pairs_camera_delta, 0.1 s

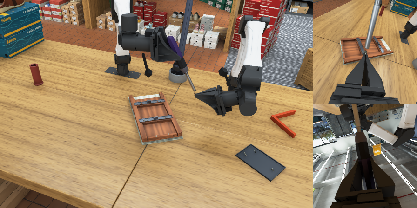R 76 -167 927, 98 9 -17, 19 -59 79, 27. L 158 -33 1008, -93 19 33, 17 -58 80, 1. Camera 725, 3 -81 -59

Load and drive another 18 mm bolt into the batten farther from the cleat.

R: grip=-10 | L: position x=+0 y=-3 z=-2 rotation rx=+0.0 ry=+0.2 rz=+0.1 grip=-1
